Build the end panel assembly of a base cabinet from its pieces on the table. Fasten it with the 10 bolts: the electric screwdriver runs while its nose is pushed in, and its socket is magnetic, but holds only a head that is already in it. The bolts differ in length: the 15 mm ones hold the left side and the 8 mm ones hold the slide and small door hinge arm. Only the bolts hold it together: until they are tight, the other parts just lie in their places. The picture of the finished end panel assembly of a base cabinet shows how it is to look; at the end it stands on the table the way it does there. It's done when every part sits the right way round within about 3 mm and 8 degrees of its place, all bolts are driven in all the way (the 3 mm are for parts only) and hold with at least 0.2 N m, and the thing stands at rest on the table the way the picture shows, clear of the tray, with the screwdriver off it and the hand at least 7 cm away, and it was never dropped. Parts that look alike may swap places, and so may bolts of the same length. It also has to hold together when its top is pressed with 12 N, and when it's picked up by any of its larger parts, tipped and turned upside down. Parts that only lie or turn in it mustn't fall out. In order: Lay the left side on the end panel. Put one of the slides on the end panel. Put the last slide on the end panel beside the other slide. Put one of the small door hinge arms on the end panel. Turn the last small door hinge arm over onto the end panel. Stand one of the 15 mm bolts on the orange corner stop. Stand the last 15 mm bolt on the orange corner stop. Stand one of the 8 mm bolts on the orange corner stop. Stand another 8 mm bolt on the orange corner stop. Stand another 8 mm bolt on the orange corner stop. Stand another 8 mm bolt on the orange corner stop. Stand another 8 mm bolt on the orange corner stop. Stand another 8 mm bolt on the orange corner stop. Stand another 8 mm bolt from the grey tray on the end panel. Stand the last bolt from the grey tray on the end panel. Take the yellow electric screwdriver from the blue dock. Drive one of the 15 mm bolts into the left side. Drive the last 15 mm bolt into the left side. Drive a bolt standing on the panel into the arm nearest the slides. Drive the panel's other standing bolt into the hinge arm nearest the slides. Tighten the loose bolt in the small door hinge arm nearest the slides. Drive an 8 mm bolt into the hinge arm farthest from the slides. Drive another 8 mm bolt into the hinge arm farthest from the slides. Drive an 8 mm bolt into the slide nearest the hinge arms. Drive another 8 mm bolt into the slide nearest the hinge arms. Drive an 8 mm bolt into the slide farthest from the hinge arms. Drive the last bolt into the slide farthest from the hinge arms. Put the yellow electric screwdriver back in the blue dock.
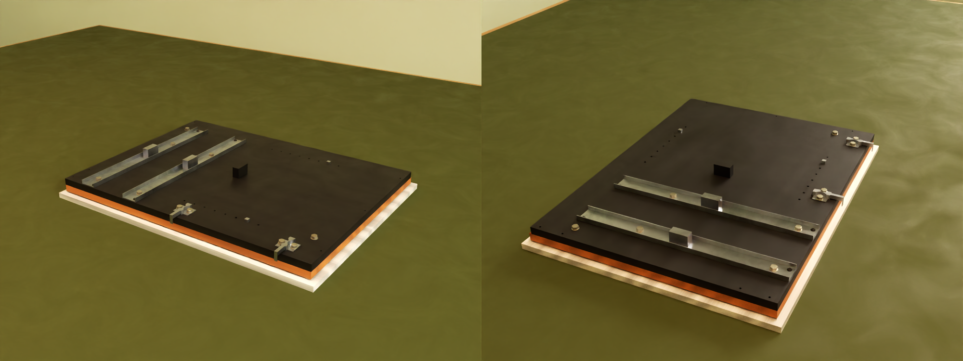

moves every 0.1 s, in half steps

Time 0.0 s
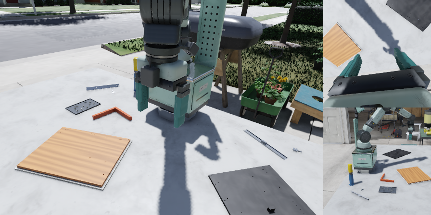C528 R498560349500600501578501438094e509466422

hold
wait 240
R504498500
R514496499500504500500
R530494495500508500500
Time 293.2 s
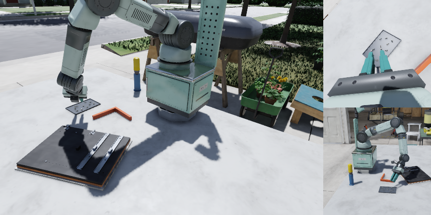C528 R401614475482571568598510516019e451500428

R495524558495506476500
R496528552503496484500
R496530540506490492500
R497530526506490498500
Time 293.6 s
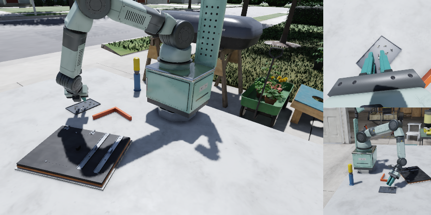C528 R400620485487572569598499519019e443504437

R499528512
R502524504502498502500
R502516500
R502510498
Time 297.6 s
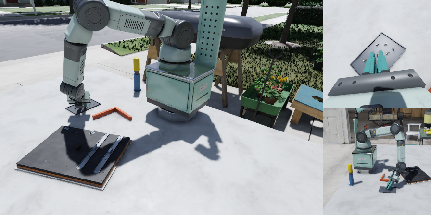C528 R400627486486571570598499520010e441512434

R500500500500500500497
hold
R500500500500500500497
hold
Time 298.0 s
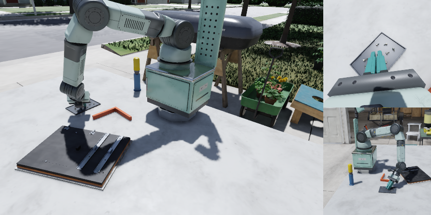C528 R400627486486571570598499520006e441512434

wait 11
R500492498
R500480498
R502468498498502500500
R502458500496506500500
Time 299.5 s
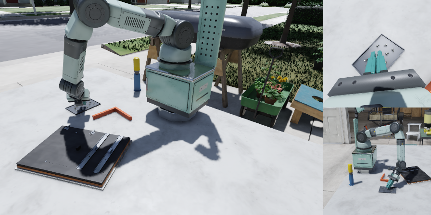C528 R400624486487571569598500519006e442508435

R504454500490512502500
R508458498484522503500
R510472492478532507500
R512484491471542513500
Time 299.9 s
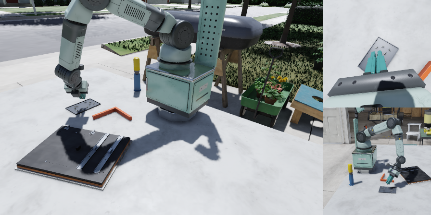C528 R402615485494578562600504504006e442497444

R515492489469546515500
R517494487469550517500
R519494485469554519500
R519496485469558519500
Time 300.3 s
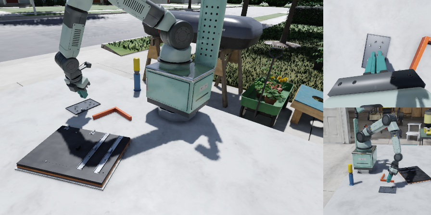C528 R406614482503590543593514465006e442489455

R521496485469558519500
R521496485471560519500
R521496485473560519500
R523496483475562521500
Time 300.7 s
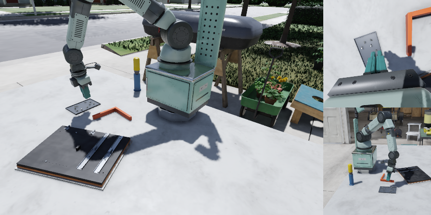C528 R409613479504597524570514430006e443482465

R525498483479562519500
R523498481481562517500
R523498481481562517500
R525500481483564517500
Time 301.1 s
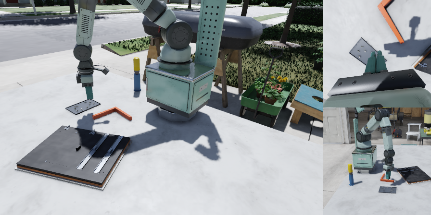C528 R414612475497600508528509404006e446477470

R525502483483564519500
R525502481485562519500
R529504479491560522500
R533504475497558524500
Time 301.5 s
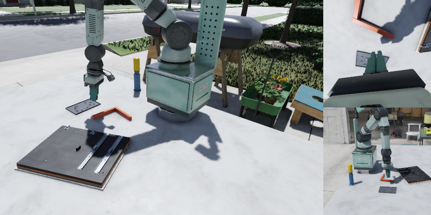C528 R421613470482598502474497403006e448475470

R537506476507556528500
R537510476517552531500
R535514478525544531500
R531516479531536529500
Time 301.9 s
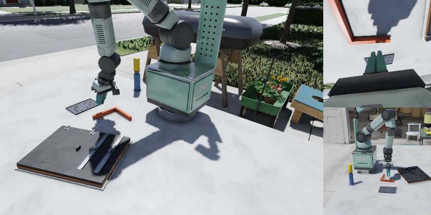C528 R429615465465591523440497420006e453481445

R525520483529526523500
R517522487521516517500
R508526490512508509500
R502526494504504502500
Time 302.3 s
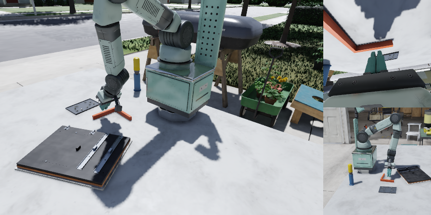C528 R433620463458580542429500429006e462493422

R500520498
R500512500
hold
hold
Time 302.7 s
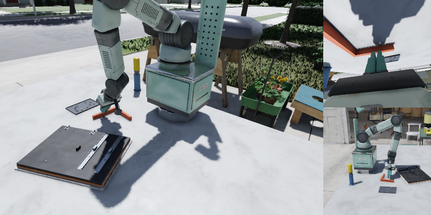C528 R433622462458580543429500430006e461496421

R500500498
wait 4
R500500500502500500500
hold
hold
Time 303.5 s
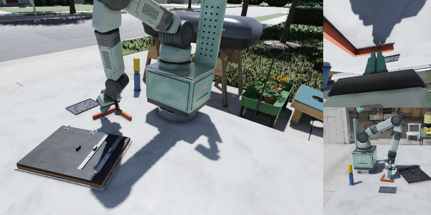C528 R433622462458580543429501430006e461496420

hold
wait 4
R500504502
hold
R500504500
